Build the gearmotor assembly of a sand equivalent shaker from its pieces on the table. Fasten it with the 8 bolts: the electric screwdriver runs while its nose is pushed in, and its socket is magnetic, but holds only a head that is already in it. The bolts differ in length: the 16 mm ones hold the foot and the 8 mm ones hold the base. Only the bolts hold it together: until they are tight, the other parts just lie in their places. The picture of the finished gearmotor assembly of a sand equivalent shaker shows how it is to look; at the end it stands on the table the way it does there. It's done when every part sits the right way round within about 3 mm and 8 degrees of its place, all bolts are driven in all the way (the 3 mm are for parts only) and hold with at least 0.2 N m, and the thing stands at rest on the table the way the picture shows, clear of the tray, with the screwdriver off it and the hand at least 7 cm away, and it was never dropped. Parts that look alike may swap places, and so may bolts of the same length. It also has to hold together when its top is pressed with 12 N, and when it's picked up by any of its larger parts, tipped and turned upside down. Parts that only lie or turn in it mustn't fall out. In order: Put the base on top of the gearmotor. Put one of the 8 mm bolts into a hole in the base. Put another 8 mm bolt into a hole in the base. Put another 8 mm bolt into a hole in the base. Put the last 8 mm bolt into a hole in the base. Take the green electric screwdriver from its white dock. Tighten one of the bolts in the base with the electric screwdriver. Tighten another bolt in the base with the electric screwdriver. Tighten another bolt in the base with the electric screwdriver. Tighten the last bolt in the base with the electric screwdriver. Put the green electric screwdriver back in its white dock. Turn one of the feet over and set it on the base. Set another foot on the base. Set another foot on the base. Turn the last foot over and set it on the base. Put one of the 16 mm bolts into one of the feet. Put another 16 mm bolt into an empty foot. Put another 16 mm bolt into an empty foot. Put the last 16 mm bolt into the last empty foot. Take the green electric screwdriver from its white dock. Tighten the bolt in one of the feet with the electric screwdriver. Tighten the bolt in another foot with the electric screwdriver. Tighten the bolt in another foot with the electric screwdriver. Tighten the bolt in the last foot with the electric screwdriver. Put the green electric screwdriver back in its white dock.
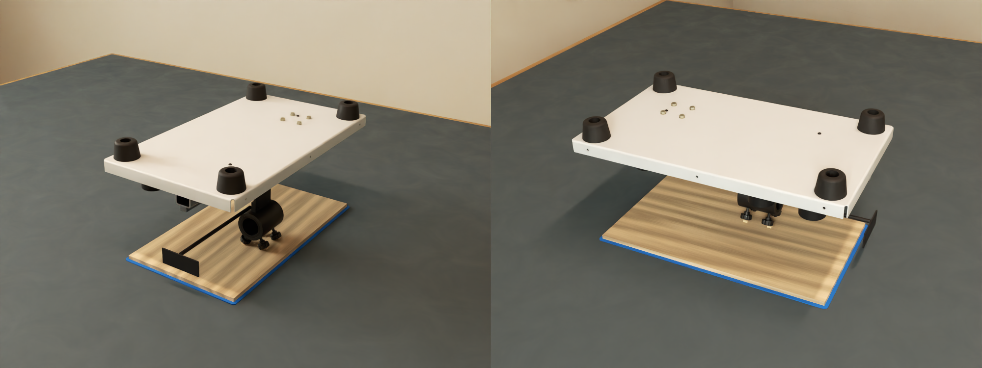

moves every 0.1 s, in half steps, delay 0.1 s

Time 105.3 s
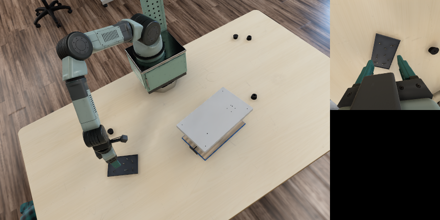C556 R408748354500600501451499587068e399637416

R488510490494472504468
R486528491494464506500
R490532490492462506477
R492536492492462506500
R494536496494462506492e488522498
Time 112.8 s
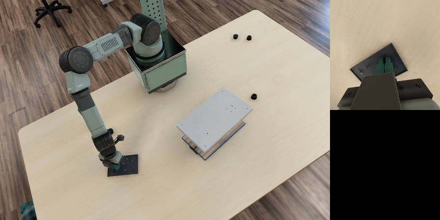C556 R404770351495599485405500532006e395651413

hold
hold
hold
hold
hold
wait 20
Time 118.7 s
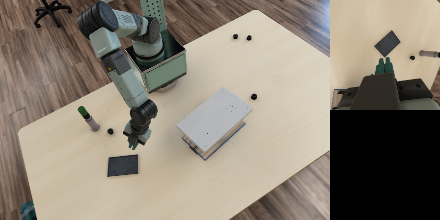C556 R438722357459591489417468546006e430614415

R597462522487506521500
R599464522485506521500e580490499
R597468522483506521500
R597474524481504519500
R591478526479502519500
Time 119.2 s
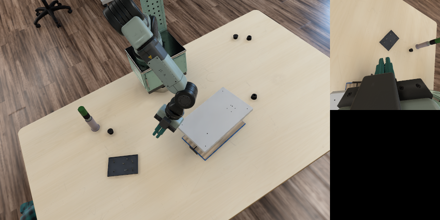C556 R464712363441578479427460556006e452611415

R593484532477502517500e578512499
R594488538477502517500
R592492538475500515500
R596496538472498513500
R594502540470498513500e588536507
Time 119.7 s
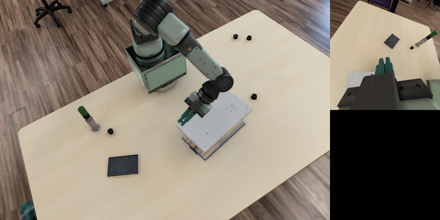C556 R490708372430562463433464565006e475614416

R594502542468498511500
R590506545468496509500
R590510551466494507500
R586514553466494507500e598544542
R582518553464492505500e605542568
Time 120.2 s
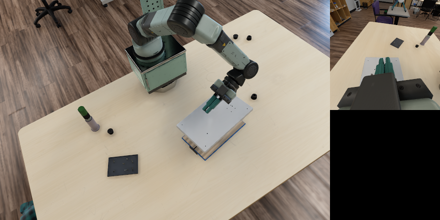C556 R514710385427541445434479572006e500624421

R582526553464490503500e610544588
R580536551466490501500e604554598
R572550547470490499500e592566596
R558562542478492499500e575574581
R535560527488494498500e550564558
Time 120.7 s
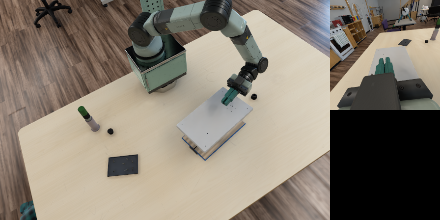C556 R535720399432520430428500570006e528639444

R517550513
R506536504498498500500
R502522500
R500512500
R500504500
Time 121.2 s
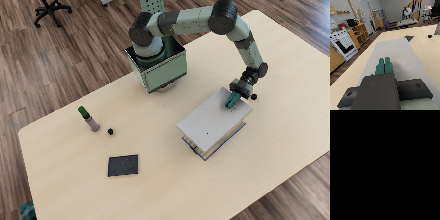C556 R539731401433517428427503568006e536651452

hold
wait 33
R500502500
R498504502
R498508504
R500510504
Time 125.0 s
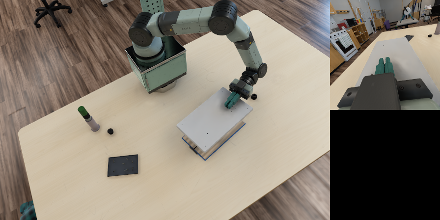C556 R539731402433517428427503568006e536652452

R500508502
R500504500
hold
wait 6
R500500500500500500514
R500500500500500500506
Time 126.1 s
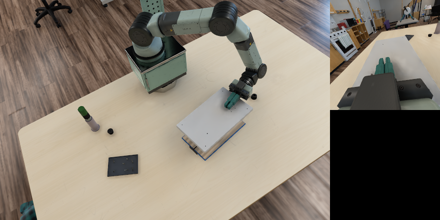C556 R539733402433517428427503568006e536653452

hold
hold
hold
hold
hold
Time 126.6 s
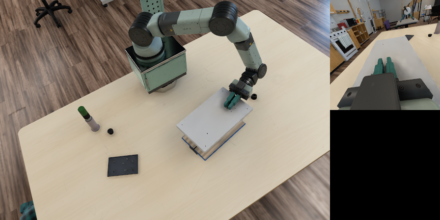C556 R539733402433517428427503568012e536653452

hold
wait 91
R500496500
R500484500
R496466498502502500500
R488444492508502502500
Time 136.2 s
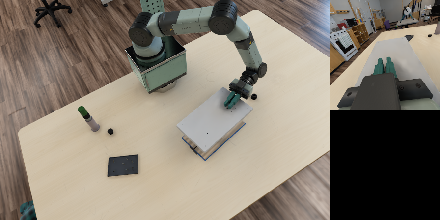C556 R539730402433517428427503568012e536651452

R475432485516502503500
R463440475524504507500
R453450470530506509500
R451464468534506507500
R451474470536504507500
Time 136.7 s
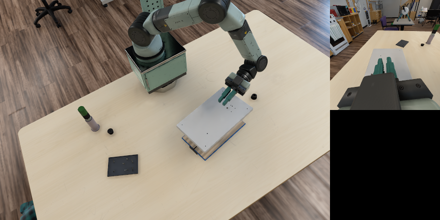C556 R529715396430528435430485569012e526634448

R445480468536502505500
R441482466538502505500e438454458
R441486466538500503500
R437490466536498501500
R435492469536498501500
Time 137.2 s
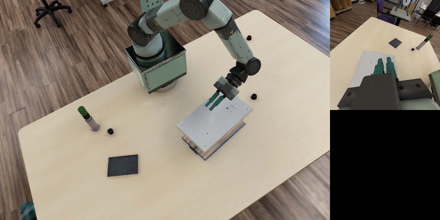C556 R514710387428546449431459560012e511620437

R435494471536496499500
R433496469536496497500
R433498469536494495500
R435502469536492495500
R435506471534490493500
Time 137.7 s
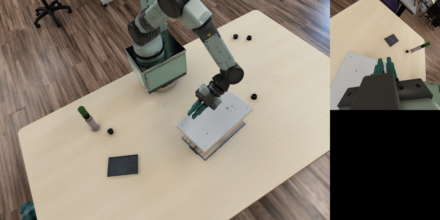C556 R496709378431563464428443539012e494611431

R429508473534490491500e429482477
R431506475534488489504
R427508475532486487500
R425512477532484487500
R427516479529484485497
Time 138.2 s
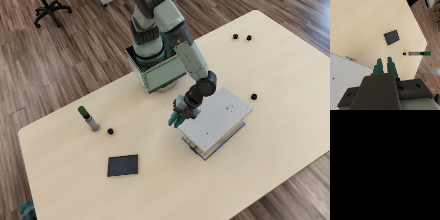C556 R476712371442579479419443512016e476606426

R427520479525484483500
R423526477525480481500
R425530479523478481500
R423532481519478479500
R421534483517478477500e413514483
